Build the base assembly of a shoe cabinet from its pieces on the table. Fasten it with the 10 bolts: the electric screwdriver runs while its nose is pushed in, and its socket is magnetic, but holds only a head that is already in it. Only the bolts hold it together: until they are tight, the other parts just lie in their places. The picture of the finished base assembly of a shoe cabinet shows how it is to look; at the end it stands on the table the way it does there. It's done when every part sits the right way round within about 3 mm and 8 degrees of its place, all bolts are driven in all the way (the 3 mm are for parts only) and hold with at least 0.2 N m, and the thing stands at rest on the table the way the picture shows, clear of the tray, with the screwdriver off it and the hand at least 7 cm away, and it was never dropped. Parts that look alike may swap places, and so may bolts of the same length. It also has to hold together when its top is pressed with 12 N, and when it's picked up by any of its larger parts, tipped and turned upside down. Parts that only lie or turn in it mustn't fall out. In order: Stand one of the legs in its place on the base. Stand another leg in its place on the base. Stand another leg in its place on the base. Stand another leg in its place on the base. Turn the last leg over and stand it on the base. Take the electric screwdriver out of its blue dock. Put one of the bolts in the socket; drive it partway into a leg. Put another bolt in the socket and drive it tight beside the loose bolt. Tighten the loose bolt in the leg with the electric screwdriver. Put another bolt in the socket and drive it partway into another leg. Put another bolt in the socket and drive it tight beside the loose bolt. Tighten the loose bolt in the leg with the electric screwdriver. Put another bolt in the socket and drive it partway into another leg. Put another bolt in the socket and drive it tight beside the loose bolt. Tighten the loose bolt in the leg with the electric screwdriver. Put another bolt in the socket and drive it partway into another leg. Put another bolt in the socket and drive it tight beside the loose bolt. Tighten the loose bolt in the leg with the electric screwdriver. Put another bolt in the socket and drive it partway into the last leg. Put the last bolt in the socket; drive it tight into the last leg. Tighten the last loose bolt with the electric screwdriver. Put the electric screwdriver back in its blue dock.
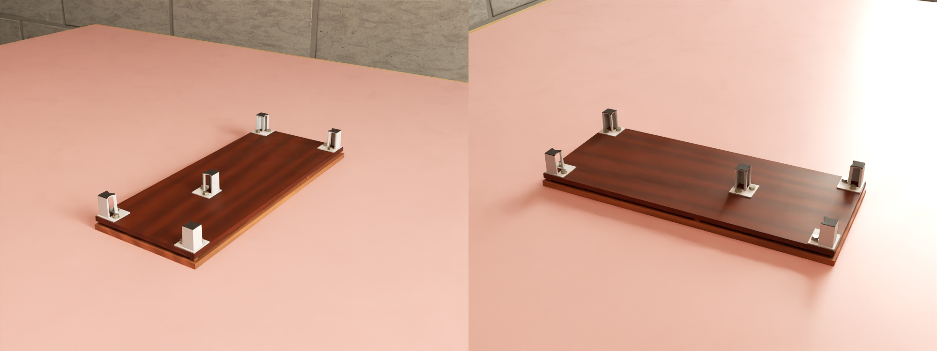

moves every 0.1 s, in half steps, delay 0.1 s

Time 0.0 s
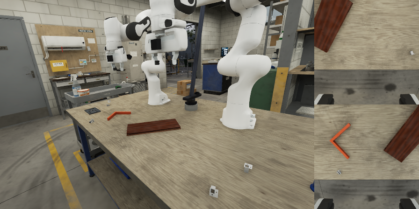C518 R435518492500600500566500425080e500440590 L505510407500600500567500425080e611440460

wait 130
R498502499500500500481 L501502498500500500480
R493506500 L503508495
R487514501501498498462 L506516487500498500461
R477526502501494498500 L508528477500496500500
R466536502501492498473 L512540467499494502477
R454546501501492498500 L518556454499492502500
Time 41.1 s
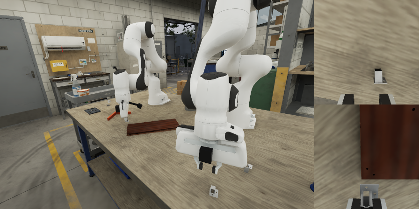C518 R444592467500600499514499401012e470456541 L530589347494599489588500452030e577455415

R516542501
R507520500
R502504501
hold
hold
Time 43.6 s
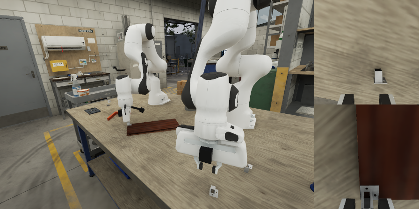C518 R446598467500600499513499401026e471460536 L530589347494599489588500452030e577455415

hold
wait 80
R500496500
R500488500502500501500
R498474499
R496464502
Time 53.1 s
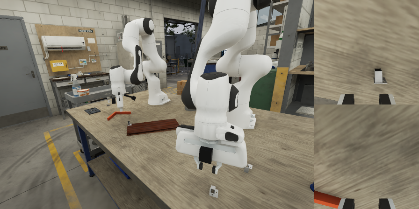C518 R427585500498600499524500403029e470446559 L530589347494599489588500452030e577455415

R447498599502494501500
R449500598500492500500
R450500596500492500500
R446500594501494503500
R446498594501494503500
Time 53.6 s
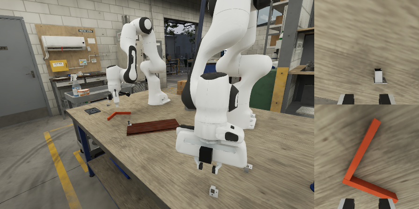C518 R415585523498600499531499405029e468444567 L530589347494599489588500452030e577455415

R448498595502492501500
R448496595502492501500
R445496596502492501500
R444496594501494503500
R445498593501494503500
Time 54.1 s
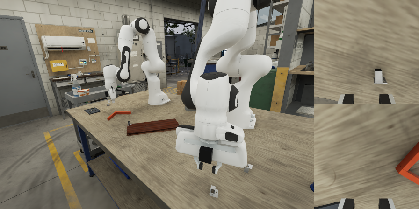C518 R399584550497600498539500408029e465443576 L530589347494599489588500452030e577455415

R446500594500494500500
R445500593500492500500
R445498593501492503500
R446500591501494503500
R451504587501494503500
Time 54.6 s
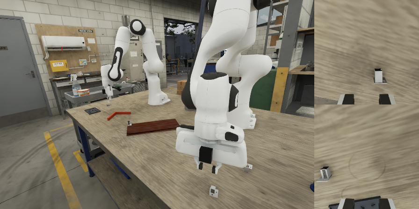C518 R385583574496600497546499411029e459445580 L530589347494599489588500452030e577455415

R458512575501494503500
R468516560501496503500
R477520542501498503500
R485522526
R494520513501500503500
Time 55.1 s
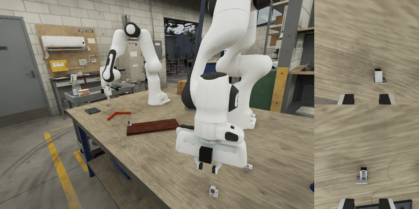C518 R377587588495600497549500413029e452448581 L530589347494599489588500452030e577455415

R500514504
R500506500499500502500
hold
hold
hold
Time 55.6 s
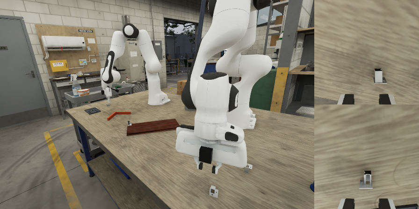C518 R377589589493600496549500413029e448450581 L530589347494599489588500452030e577455415

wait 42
R500504500499500502500
R501512498497500505500
R501522498495500508500
R500532500494498513500
R500540500493498515500
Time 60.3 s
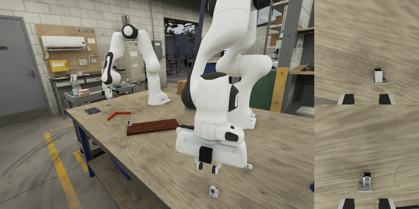C518 R377593589487599493550500413029e444452584 L530589347494599489588500452030e577455415

R503544499491500513500
R501540498492500512500
R500530500495500508500
R498520499
R497512501
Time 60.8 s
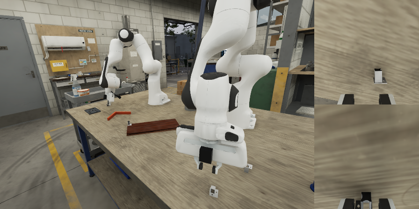C518 R378602589479597489550501413029e435459598 L530589347494599489588500452030e577455415

R498506499
hold
R500502500
hold
hold
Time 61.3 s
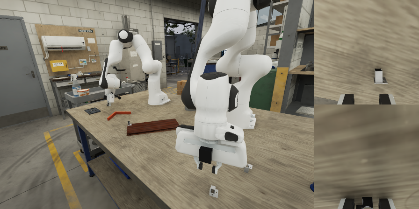C518 R377603589479597488550500413029e434461600 L530589347494599489588500452030e577455415

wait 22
R500500500500500500496
hold
hold
R500500500500500500496
hold
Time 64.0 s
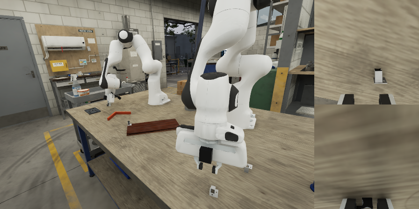C518 R377603589479597488550500413021e434461601 L530589347494599489588500452030e577455415

R500500500500500500496
hold
R500500500500500500496
hold
R500500500500500500497
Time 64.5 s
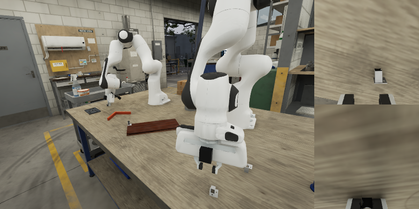C518 R377603589479597488550500413012e434461601 L530589347494599489588500452030e577455415

hold
R500500500500500500497
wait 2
R500498500
R502494501501500498500
R503492499503500495500e508484443
R503490499507500490500
R499486497509500487500
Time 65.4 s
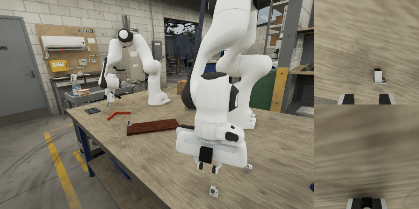C518 R378602589483598490550500413012e435458591 L530589347494599489588500452030e577455415

R502482501510500485500
R502484501512500477500
R503488502518500469500e521494435
R502486501524500463500 L500502500
R507488504528500456500
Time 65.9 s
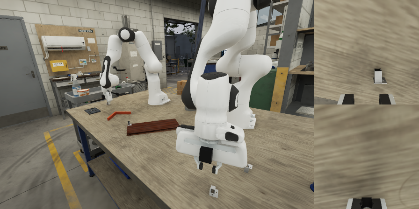C518 R378599589503600500550499413012e440456575 L530589347494599489588500452030e577455415

R505488503531498449500
R506492506534498444500
R504494505534500444500
R505498503533500442500
R504500500531500444500
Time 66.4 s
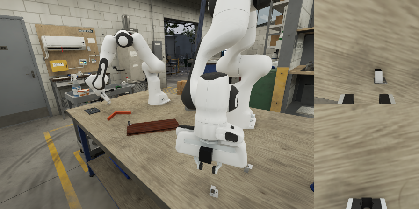C518 R379596591550581529550500413012e434467559 L530589347494599489588500452030e577455415

R504504498526500453500
R504508498519500463500
R503514499511500476500
R502518497504500486500
R499516497
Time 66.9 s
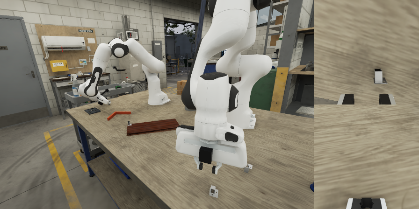C518 R380598591570558541550500414012e425481553 L530589347494599489588500452030e577455415

R498512496
R497508498500500500500
R497506498
R495506497
R493506496
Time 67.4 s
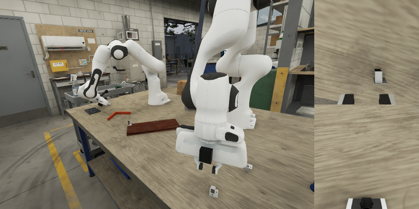C518 R379599590571557541550500414012e424483553 L530589347494599489588500452030e577455415

R493506496
R495506497
R495506497
hold
hold
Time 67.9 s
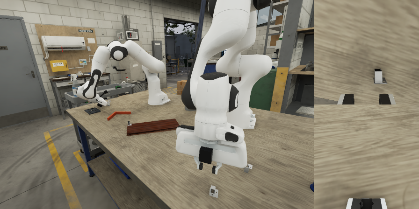C518 R378600589571557541550500414012e423484553 L530589347494599489588500452030e577455415

R498502499
hold
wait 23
R500502500500500500518
hold
hold
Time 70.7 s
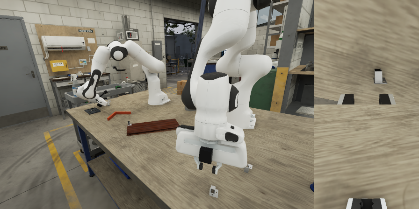C518 R378600589571557542550500414023e423484553 L530589347494599489588500452030e577455415

hold
R500500500499500502500
R500500500496500507500
R501500498491500513500
R500500500486500525500
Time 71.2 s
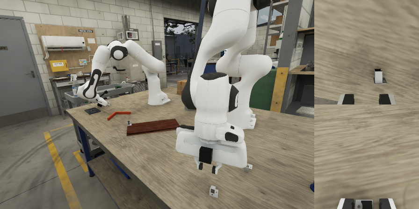C518 R378600589569560540550500414030e424483553 L530589347494599489588500452030e577455415

R500502500480500535500
R498502499472500546500
R499504497470500554500
R498504499466502559500
R500504500466502559500
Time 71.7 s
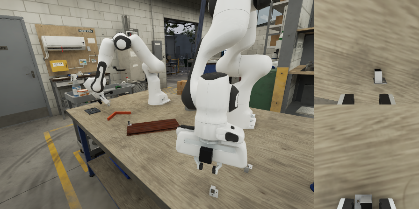C518 R377602589536591521550500413030e434465562 L530589347494599490588500452030e577455415

R500500500470500554500
R499500497475500546500
R500500500480500535500
R499500502488500523500
R499500502492500512500
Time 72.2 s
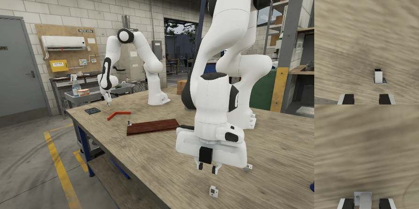C518 R377601589501600501550501413030e438457574 L530589347494599489588500452030e577455415

R500500500
hold
hold
hold
hold
R500500500
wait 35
R500500500500500500495
hold
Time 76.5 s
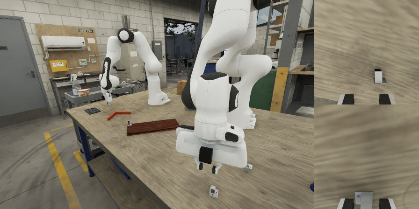C518 R377601589500600500550500413030e438457576 L530589347494599489588500452030e577455415

R500500500500500500495
R500500500500500500495
hold
R500500500500500500495
R500500500500500500495
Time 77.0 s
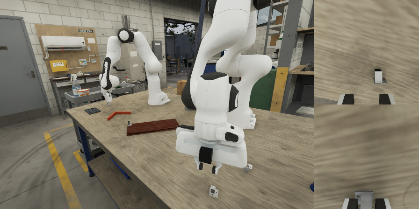C518 R377601589500600500550500413020e438457576 L530589347494599489588500452030e577455415

hold
R500500500500500500495
hold
R500500500500500500496
hold
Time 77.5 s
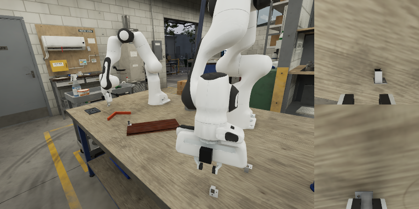C518 R377601589500600500550500413012e438457576 L530589347494599489588500452030e577455415

R500496500
R501488498
R503480495
R509474487
R519472474500502500500
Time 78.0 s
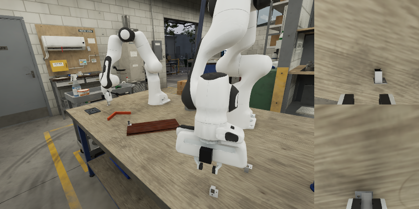C518 R378599588499600500550500413012e440456576 L530589347494599489588500452030e577455415

R531474456501504498500
R543478442501506498500
R554484428500506500500
R562490416500506500500
R564492408500506500500
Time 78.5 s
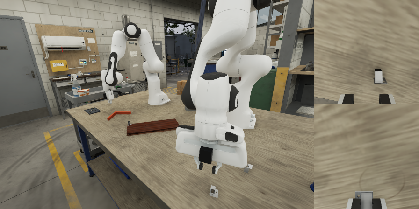C518 R388593574499600500545500411012e450450573 L530589347494599489588500452030e577455415

R564494408501506498500
R563494410498506499500
R563496410498506499500
R564494408498506499500
R566494409501506498500
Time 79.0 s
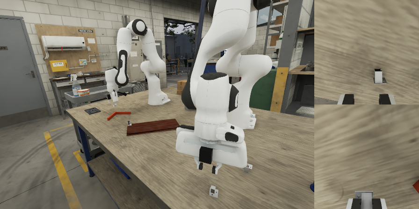C518 R407591548500600500539500408012e463446567 L530589347494599489588500452030e577455415

R563492410498506499500
R563494410498506499500
R566494409498506499500
R566492409500506500500
R563490410498506499500
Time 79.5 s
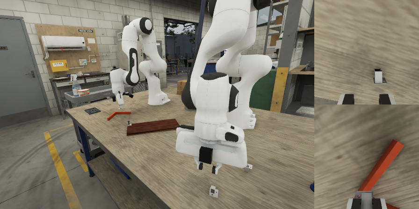C518 R423590527500600500533500406012e469445564 L530589347494599489588500452030e577455415

R563490410498506499500
R565492411498506499500
R566492409498506499500
R565494411499506497500e530508469
R566494409501506498500
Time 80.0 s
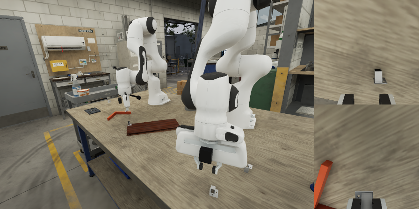C518 R440588503500600500526500404012e475445559 L530589347494599489588500452030e577455415

R561496409500506500500
R560496408499506502500
R563496410498508499500
R566494409498506499500
R565494411498506499500
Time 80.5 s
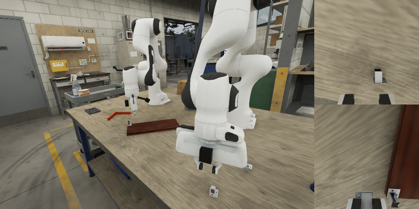C518 R459587477500600501519500402012e484450547 L530589347494599489588500452030e577455415

R563494414498506499500
R556502424498506499500
R545510438498504499500
R533516457500504500500
R521516471
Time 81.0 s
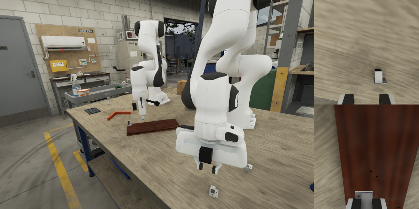C518 R472588459501600501514501401012e489456539 L530589347494599489588500452030e577455415

R510514485
R500510496
R500506500
hold
R500500500
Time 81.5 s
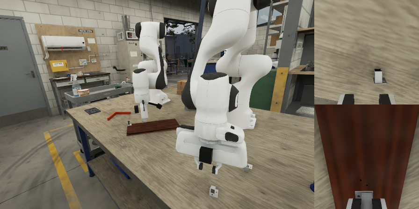C518 R473590457501600500514500401012e490457536 L530589347494599489588500452030e577455415

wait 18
R500506500
R501526498
R503544499500502500500e491524473
R504542500
R503520499
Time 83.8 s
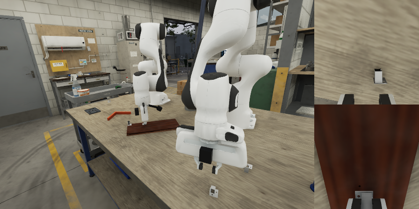C518 R474597457501600501513501401012e489461532 L530589347494599489588500452030e577455415

R502504501500500500500
hold
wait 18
R500500500500500500515
R500500500500500500514
hold
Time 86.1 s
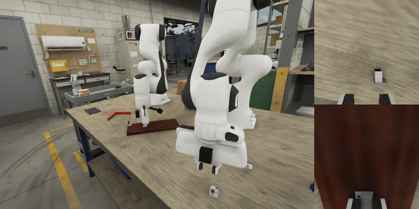C518 R474598457501600501513500401022e489461532 L530589347494599489588500452030e577455415

hold
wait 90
R501492498
R500482500
R496468502
R492460509500498500504
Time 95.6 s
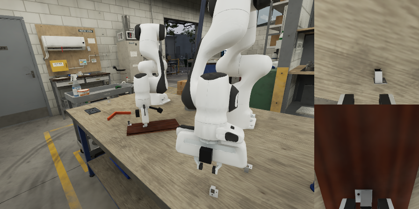C518 R474595457501600500513500401026e489459534 L530589347494599489588500452030e577455415

R483454520499494502500
R471456534499488502500
R456464553500484500500
R445474567500482500500
R436484577502478501500
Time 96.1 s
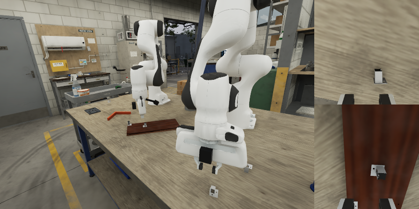C518 R468585464500600499521499402030e486452543 L530589347494599489588500452030e577455415

R431490581501476503500
R428492585501476503500
R428490585499478502500
R430490583500478500500
R429490580502478501500
